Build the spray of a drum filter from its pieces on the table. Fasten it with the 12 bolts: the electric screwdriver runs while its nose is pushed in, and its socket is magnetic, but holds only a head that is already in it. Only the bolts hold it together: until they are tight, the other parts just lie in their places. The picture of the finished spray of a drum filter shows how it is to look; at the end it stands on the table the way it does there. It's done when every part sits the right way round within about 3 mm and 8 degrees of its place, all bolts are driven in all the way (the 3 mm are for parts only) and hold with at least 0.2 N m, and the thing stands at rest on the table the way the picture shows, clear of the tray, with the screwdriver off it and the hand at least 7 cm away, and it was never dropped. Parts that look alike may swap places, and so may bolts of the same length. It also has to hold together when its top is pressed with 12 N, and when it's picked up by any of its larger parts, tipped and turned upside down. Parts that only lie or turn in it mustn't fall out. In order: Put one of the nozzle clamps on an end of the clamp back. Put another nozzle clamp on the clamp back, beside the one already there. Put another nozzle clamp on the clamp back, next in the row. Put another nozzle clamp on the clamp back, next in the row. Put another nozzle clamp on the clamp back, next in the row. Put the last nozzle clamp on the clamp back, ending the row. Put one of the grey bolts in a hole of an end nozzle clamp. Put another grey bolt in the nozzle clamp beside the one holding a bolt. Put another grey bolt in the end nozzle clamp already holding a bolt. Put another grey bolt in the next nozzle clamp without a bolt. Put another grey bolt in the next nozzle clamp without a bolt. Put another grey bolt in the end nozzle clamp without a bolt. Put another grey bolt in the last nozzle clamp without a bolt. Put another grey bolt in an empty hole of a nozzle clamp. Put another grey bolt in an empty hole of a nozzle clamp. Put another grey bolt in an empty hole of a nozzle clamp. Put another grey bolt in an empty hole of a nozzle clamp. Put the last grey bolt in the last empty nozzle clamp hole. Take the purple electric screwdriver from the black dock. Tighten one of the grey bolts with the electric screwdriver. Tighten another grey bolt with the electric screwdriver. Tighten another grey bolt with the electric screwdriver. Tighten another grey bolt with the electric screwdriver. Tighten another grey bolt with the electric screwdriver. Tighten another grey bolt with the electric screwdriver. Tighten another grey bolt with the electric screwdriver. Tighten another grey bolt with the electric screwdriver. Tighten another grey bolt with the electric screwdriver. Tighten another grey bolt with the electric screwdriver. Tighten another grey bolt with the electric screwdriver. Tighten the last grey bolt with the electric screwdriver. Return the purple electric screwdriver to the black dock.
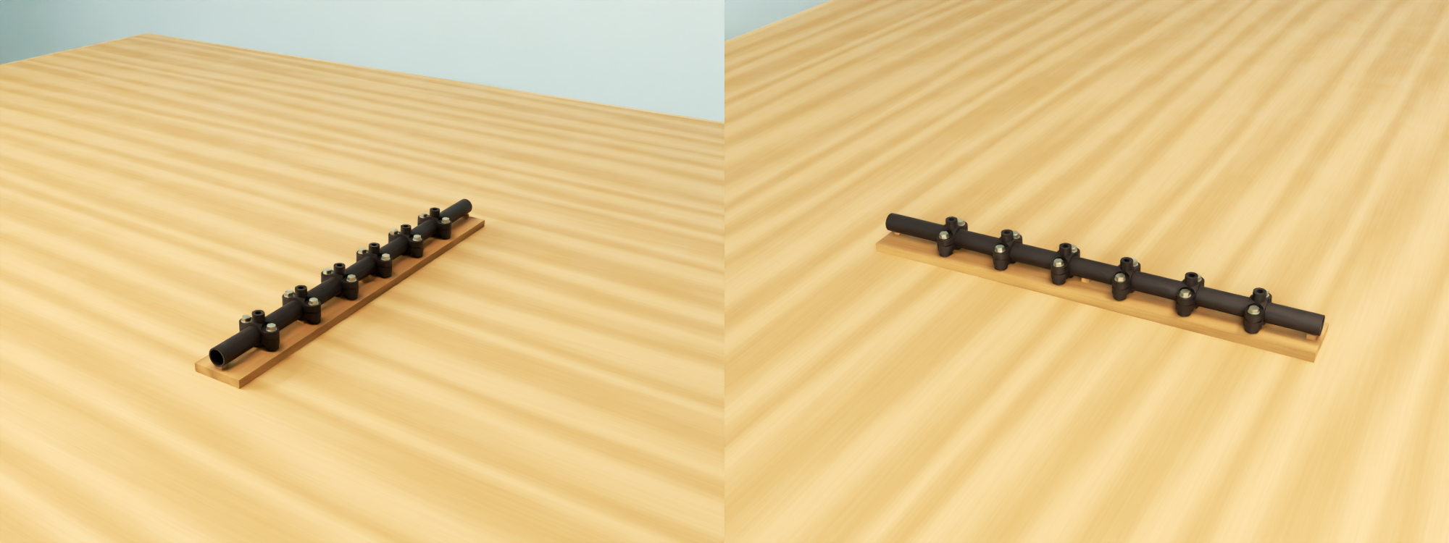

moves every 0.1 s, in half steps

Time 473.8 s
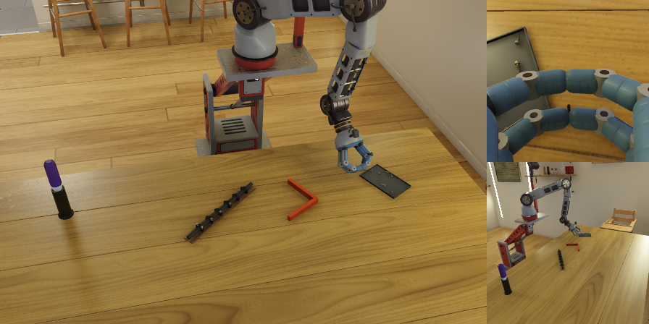C540 R600767561531566432406511468000t518494629i518505629m482508630r482493630e588631597

R444494475516528498500
R444496477516528496500
R446496477514530496500
R446496477514530496500
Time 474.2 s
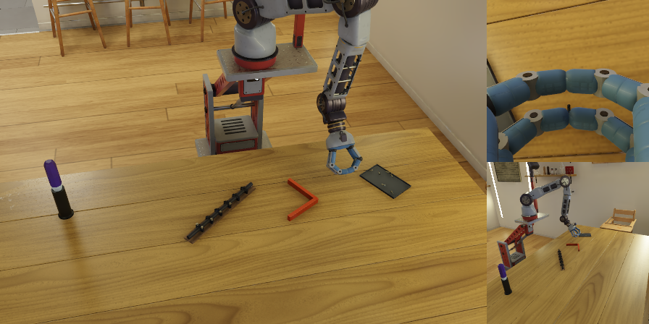C540 R588766556520573434402516488000t518494629i518505629m482508630r482493630e581626593

R446496477514528494500
R444498479514528494500
R444498481514530494500
R446498481512530494500
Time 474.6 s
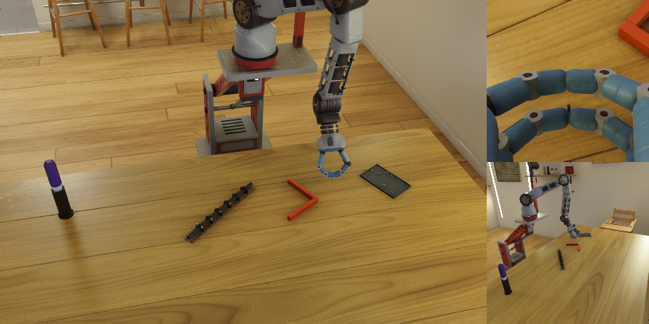C540 R577766552510578438403520510000t518494629i518505629m482508630r482493630e573622588

R446500479512530494500
R446502481512528494500
R446500481512528492500
R448498481510530492500
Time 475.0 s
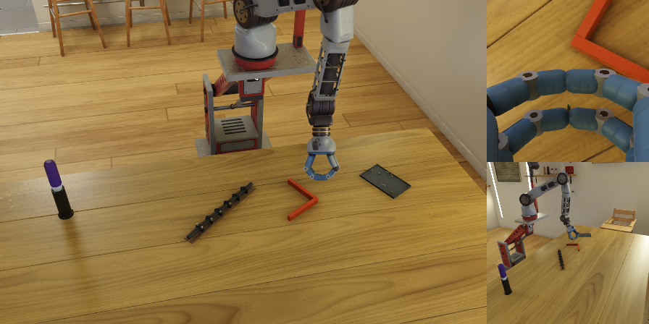C540 R566766548502583444408523531000t518494629i518505629m482508630r482493630e565619584

R450498481510530492500
R448496483510530492500
R446496483510530492500
R448496483510530492500
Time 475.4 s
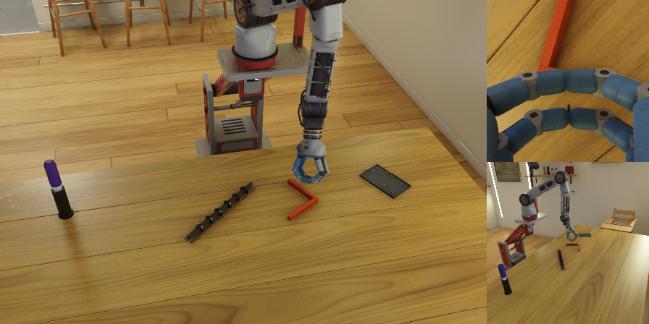C540 R555765545496587450418525551000t518494629i518505629m482508630r482493630e556616580

R448498481508530490500
R448500481508530490500
R450500481508530490500
R450498483508528490500
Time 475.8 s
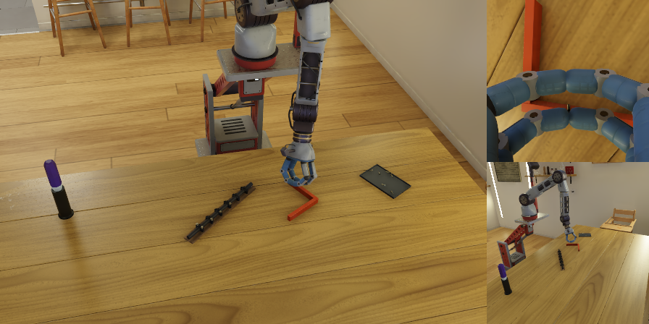C540 R545765541492590457432527568000t518494629i518505629m482508630r482493630e547615577

R450496483508528490500
R450498483508530490500
R450498483508530490500
R448500485508530490500
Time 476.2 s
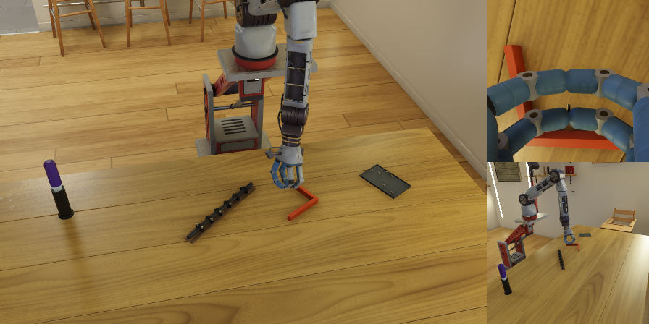C540 R535765538491593464449527582000t518494629i518505629m482508630r482493630e537613575

R448500483506530488500
R448500481506528488500
R446500481506528488500
R446502481508528488500
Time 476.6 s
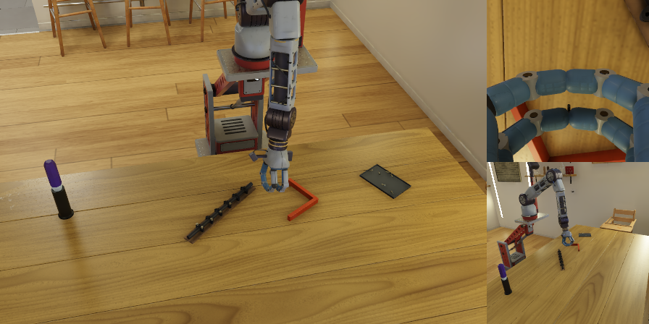C540 R524765535492595470469527591000t518494629i518505629m482508630r482493630e527613573

R446502483508530488500
R444502483506528486500
R444502481506528486500
R442504481506528486500
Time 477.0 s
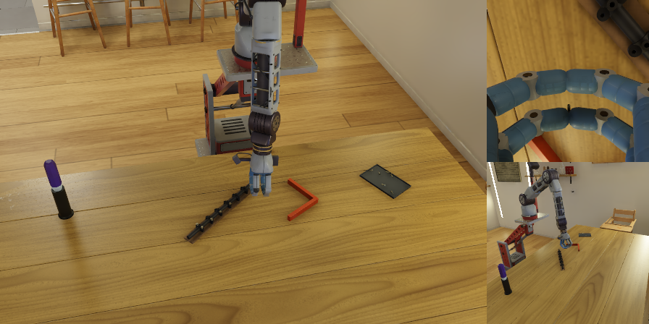C540 R513766532496597476490524597000t518494629i518505629m482508630r482493630e515613571

R444502481506530488500
R442500481506530486500
R442500481504528486500
R440500479504528486500
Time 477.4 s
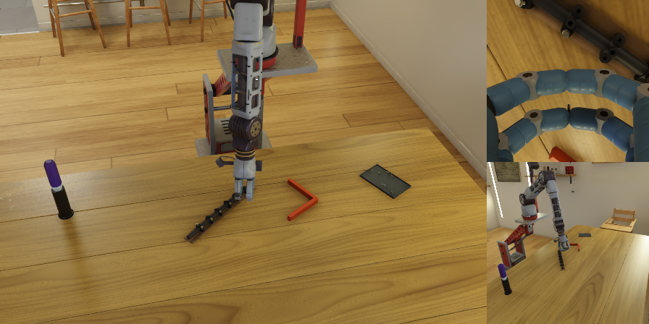C540 R502766528500598480513520597000t518494629i518505629m482508630r482493630e505615571

R440500479504528486500
R438502479506528484500
R440504479504528484500
R440504479504528486500
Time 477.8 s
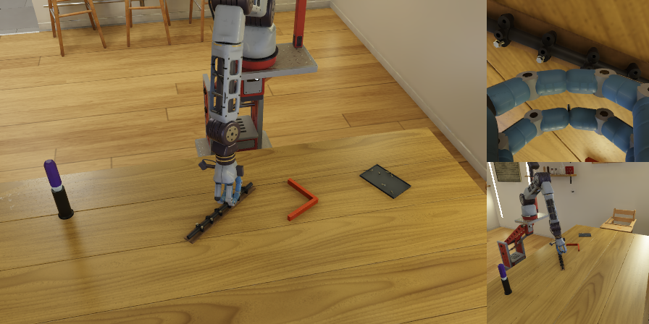C540 R490766524507598483533514593000t518494629i518505629m482508630r482493630e493618571

R440500479504528486500
R440502479504528484500
R440504479502528484500
R444506481502526486500
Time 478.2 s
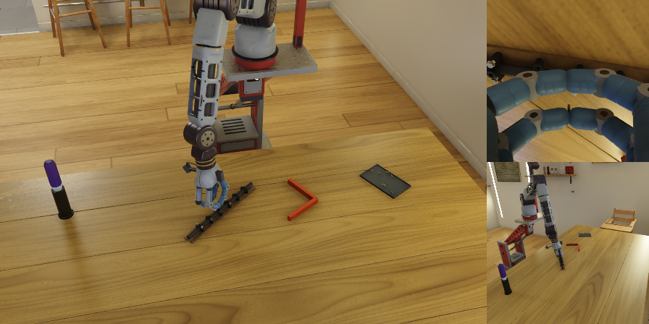C540 R478767520514598483552507585000t518494629i518505629m482508630r482493630e483622572

R450510483502522486500
R462512487502518490500
R474516492502514492500
R486514496
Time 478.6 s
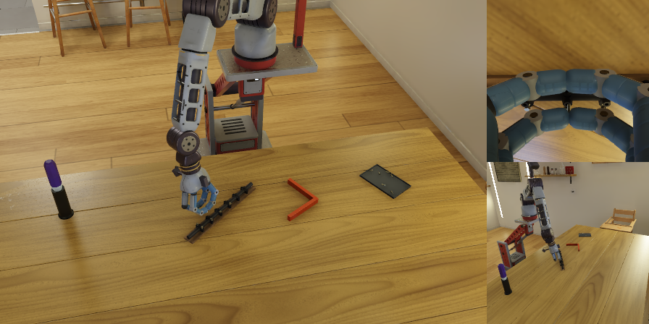C540 R470769517520597483563501578000t518494629i518505629m482508630r482493630e476627572

R492512498
hold
R500502500
hold
hold
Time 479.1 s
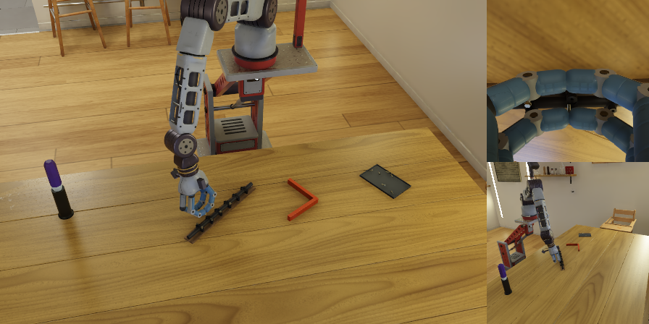C540 R469771517520596483564501577000t518494629i518505629m482508630r482493630e475628572

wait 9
R500502500t500511492i500483487m500481486r500519486
R502506502t500512491i500481485m500479484r500521484
R504510502t500513491i500480485m500478484
R506508502
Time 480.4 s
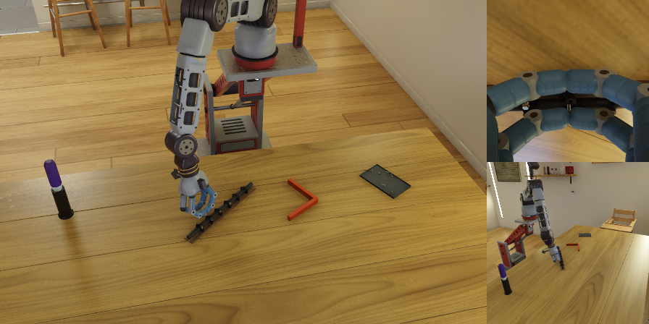C540 R470772517520596483564501577000t518494629i518504629m482507630r482493630e475629571

R504506500
R502504500m500478483r500522483
R500504500
hold
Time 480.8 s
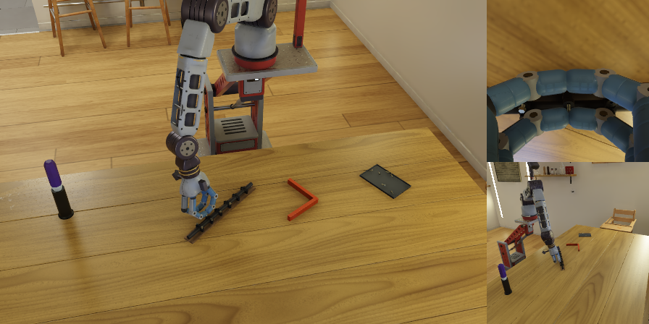C540 R470773517520596483564501577000t518495629i518505629m482507630r482493630e476630571

R500502500
hold
R502502500500498500500
R502502500500500500500
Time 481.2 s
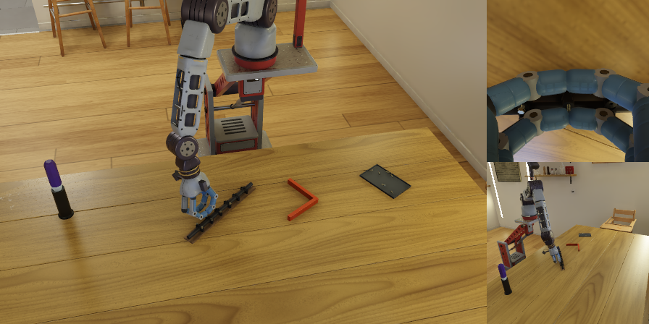C540 R471773517520596483563501578000t518495629i518505629m482507630r482493630e476630571

R500502500500506500500
R500500500500504500500
R502500500500496500500
hold
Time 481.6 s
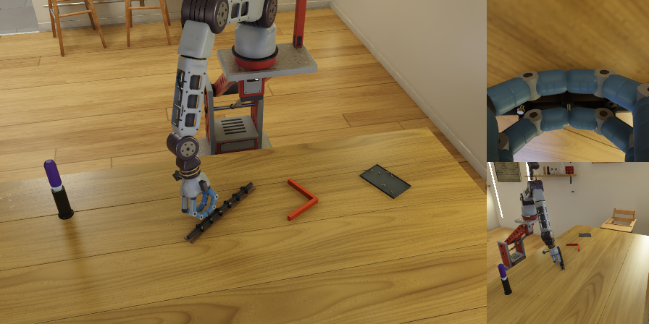C540 R471773517520596483563501577000t518495629i518505629m482507630r482493630e476630571

R500502500500502500500
R500500500500500500500
Rt500513491i500480484m500478483r500522483
Ri500480486m500480486r500520485
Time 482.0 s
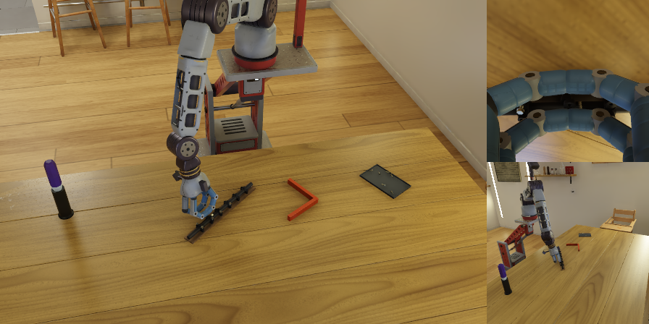C540 R471773517520596483563501578000t518496628i518502628m482504628r482496628e476630571

hold
Rm500480485
Rt500513491i500480485r500521484
Rm500480484
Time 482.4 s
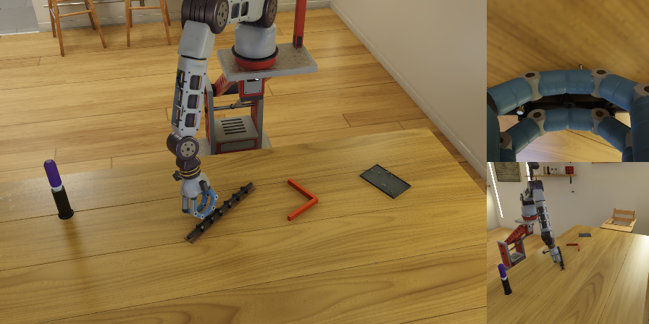C540 R471773517520596483563501578000t518496628i518502628m482504629r482496629e476630571

hold
hold
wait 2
Rt500512492i500482487m500481486r500519486
R500498500t500510494i500484490m500484489r500516489
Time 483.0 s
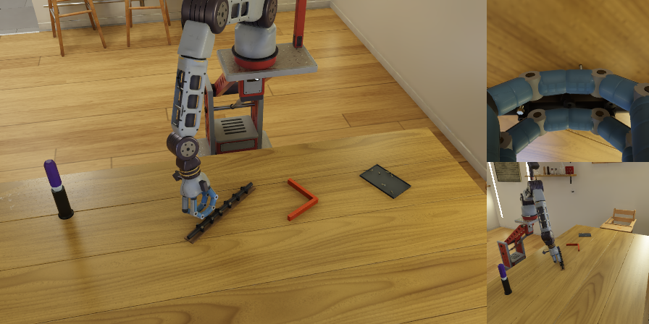C540 R471773517520596483563501578000t518496628i518502628m482504629r482496629e476630571

R500494500t500509495i500486491m500486490r500514490
R498490502500502500500t500508496i500488493m500488492r500513492
R496490502500504500500t500507496i500489493m500489493r500512493
R496494502i500489493r500511493
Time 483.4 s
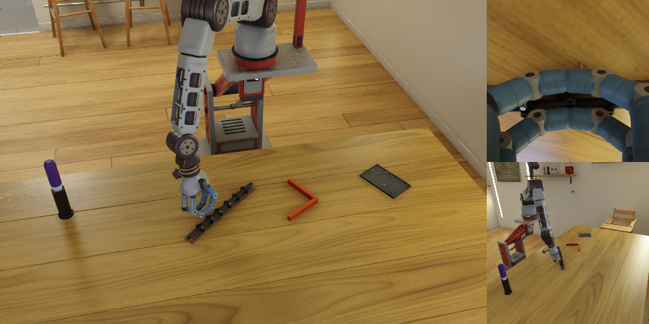C540 R470771517520596482564501576000t518496630i518503629m482504629r482497629e476629571

Rt500507496i500490494m500490494r500510494
hold
Rt500506496m500491494
hold
Ri500491494r500509494
hold
Rt500506496m500491494
Rm500491494
Rm500491494
Rm500491495r500509495
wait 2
Rt500505497i500493495m500493495r500507495
Rt500499499i500500498m500499498r500500498
Rt500493500i500508500m500507500r500493500
Rt500491501i500511501m500509501r500490501
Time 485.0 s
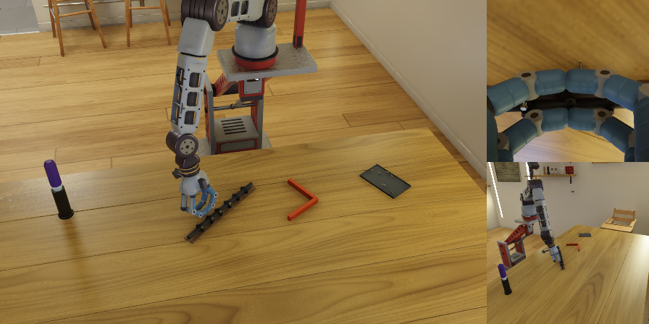C540 R470771517520596482564501576000t518491630i518507629m482507629r482493629e476629572

hold
Ri500505501m500505501
hold
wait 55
R500498500
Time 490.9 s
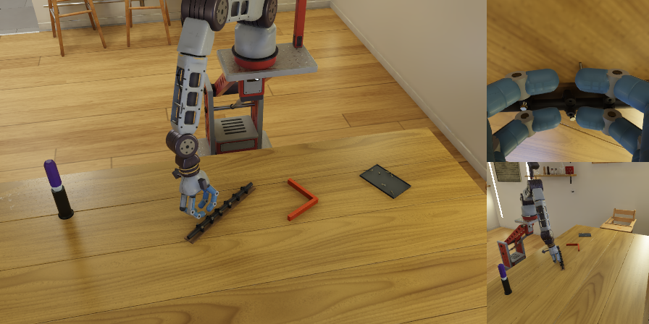C540 R470771517520596482564501576011t518486631i518514630m482514631r482486631e476629572

R500494500
R500490500
R498482500500496502500
R498474500498492506500
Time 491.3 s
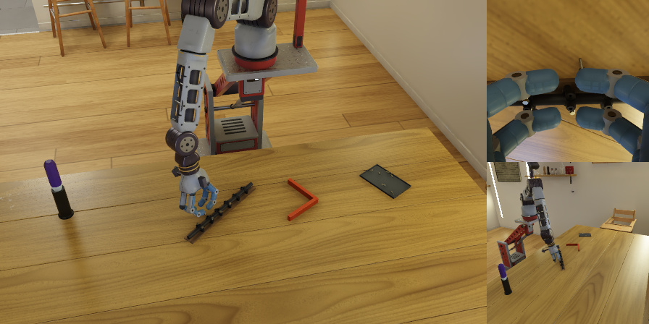C540 R470769517519597483563501578011t518486631i518514630m482514631r482486631e476627572

R498466500494482512500
R498466502492472518500
R498472504488460526500
R496478502485450532500t500499500i500501500m500501500r500499500
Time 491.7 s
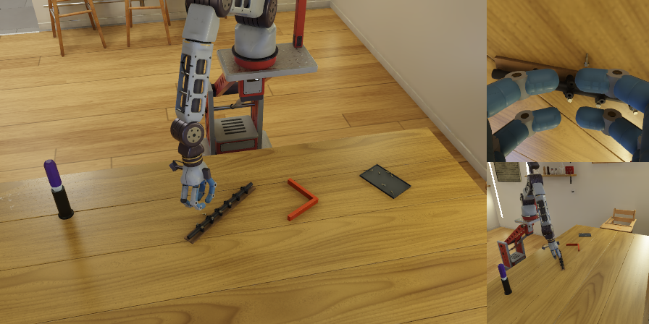C540 R469763518510597479544515589011t518486631i518514630m482514631r482486631e479620574

R496482504485446536500t500496500i500505500m500504500r500496500
R498484506487444538500t500492500i500508500m500508500r500492500
R500484506489444540500t500490500i500511500m500510500r500490500
R500488506489446540500t500489500i500511500m500511500r500489500
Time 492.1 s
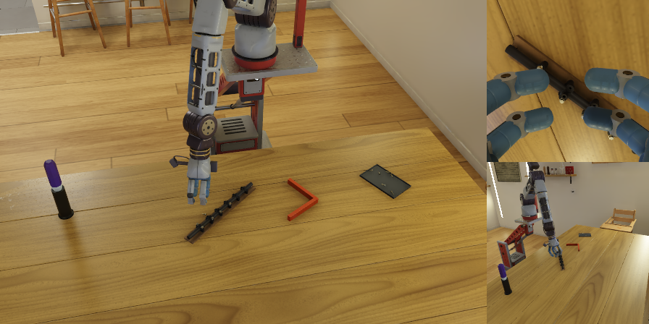C540 R468759518494596471501529596030t518477631i518523630m482522631r482478631e484614575

R502490506491446540500t500489502i500512501m500512501r500488501
R502492508493446542500t500489505i500512505m500512505r500488505
R504496508497446542500t500489509i500512510m500512510r500488510
R506498506499446542500t500491511i500511513m500510512r500490512
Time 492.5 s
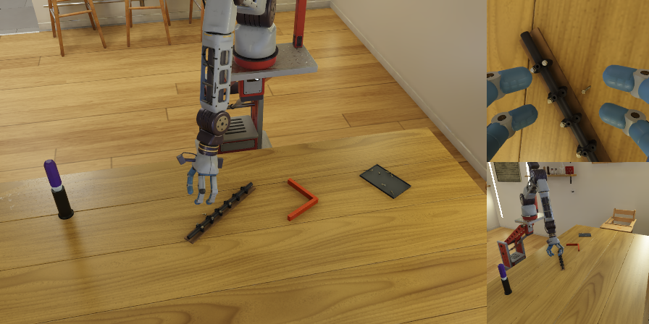C540 R468757519480590462458527587059t518462638i518538638m482538638r482462638e489612575

R506500506501446542500t500491510i500507510m500510511r500490511
R506502506501446542500t500491506i500510506m500511506r500490506
R506504506503450538500t500490503i500511503m500511503r500489503
R506506504503456532500t500489501i500512501m500511501r500489501
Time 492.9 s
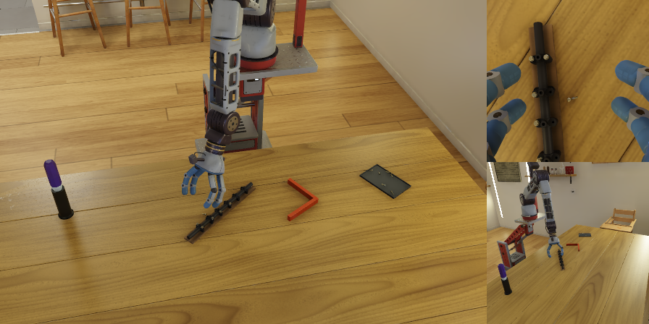C540 R469757520471584455425509565084t518450647i518551647m482551647r482449647e493613574

R506506502502468524500t500487500i500512500m500511500r500489500
R504506502502480516500t500488500i500511500m500511500r500489500
R502502500500490508500t500488500i500511500m500511500r500489500
R500500500500496502500i500508500m500508500r500491500
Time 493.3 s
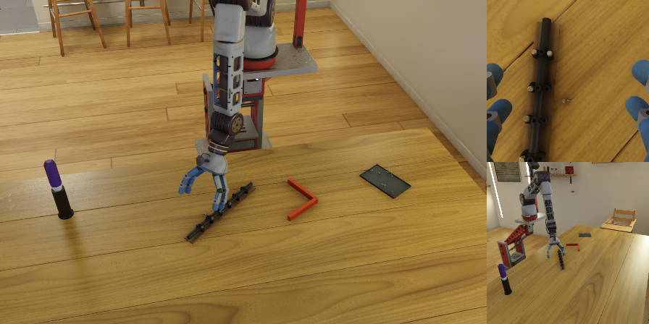C540 R470758520468581451416500555114t518434647i518565647m482565647r482435647e494615572

hold
R500500500
hold
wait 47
R500500498t500503500i500497500m500498500r500502500
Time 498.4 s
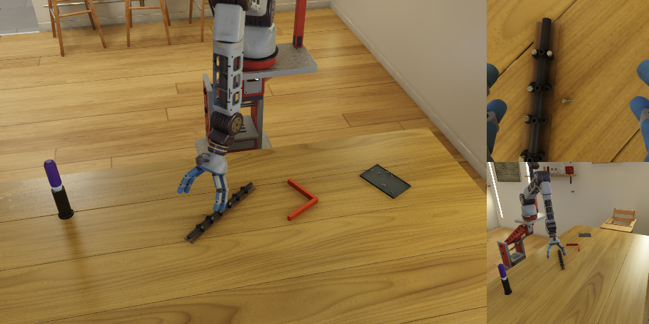C540 R470758520469581451416501555119t518432647i518568647m482568647r482432647e494615572

R500504494502502502500t500507500i500494500m500494500r500506500
R502508488506506502500t500510500i500491500m500491500r500509500
R504514482510510502500t500509500i500490500m500490500r500510500
R506520474512512498500t500507500i500489500m500489500r500510500
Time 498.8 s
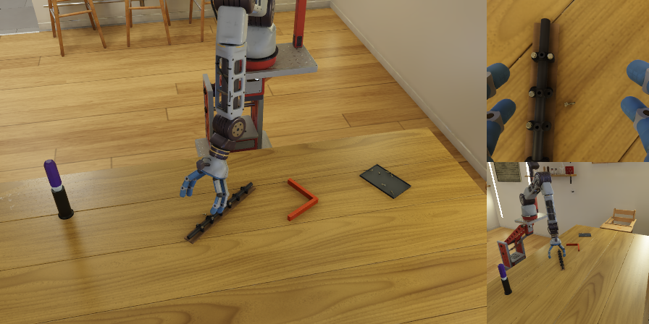C540 R470760517466583456419497558098t518443647i518557647m482557647r482442647e496617571

R511528466512512494500t500505500i500489500m500489500r500511500
R515530462512510488500t500505500i500489500m500489500r500511500
R517530466508506486500t500506500i500489496m500489496r500511498
R513524472504502486500t500507500i500489491m500489491r500511493
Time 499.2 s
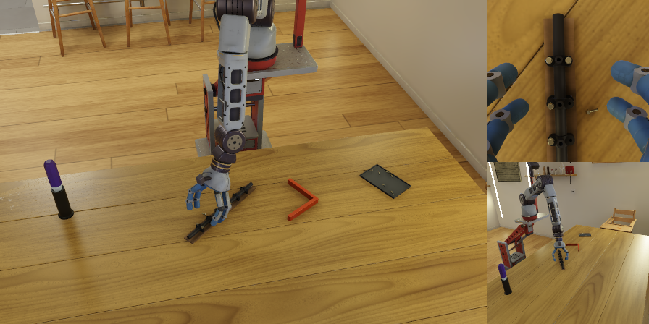C540 R473766511470588464422499563076t518450647i518543645m482543645r482456646e498622568

R506520484502500492500t500508499i500489487m500489487r500511489
R502512492t500508495i500490488m500490488r500510486
Rt500508491i500491492m500491492r500510490
Rt500508489i500496497m500496497r500503495
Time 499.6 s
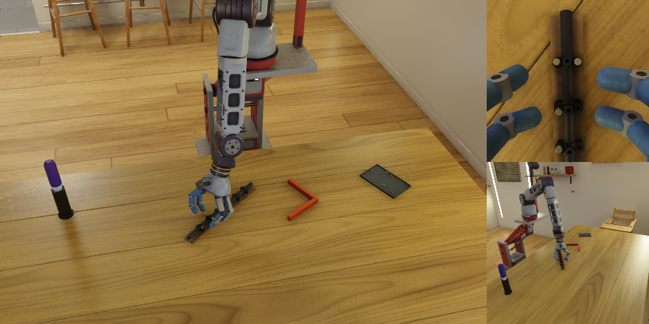C540 R473769509472589465422500563052t518461640i518530631m482530631r482470631e497625567

Rt500509488i500497499m500497499r500503498
Rt500510492r500503499
Rt500504501i500496499m500496499r500504499
Rt500500505i500492497m500492497r500508498
